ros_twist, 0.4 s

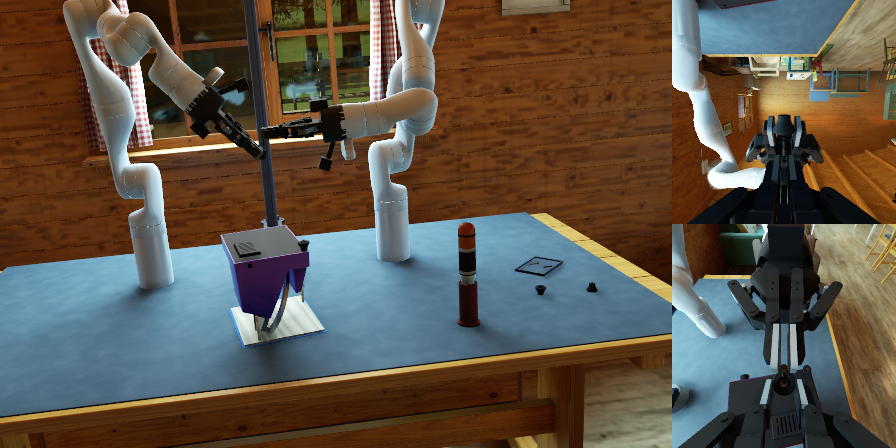R 431 -21 401, 0 67 -75, 100 1 1, 23. L 431 27 428, -1 -100 -5, 100 -1 0, 6. Camera 1786 22 599, -96 8 -27, 11 99 -8

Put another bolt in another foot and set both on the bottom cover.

right_twist: {linear: {x: 0.000, y: 0.000, z: 0.000}, angular: {x: 0.00, y: 0.00, z: 0.00}}
right_gripper: {position: 0.000}
left_twist: {linear: {x: -0.002, y: -0.012, z: -0.024}, angular: {x: 0.00, y: 0.00, z: 0.00}}
left_gripper: {position: 0.000}
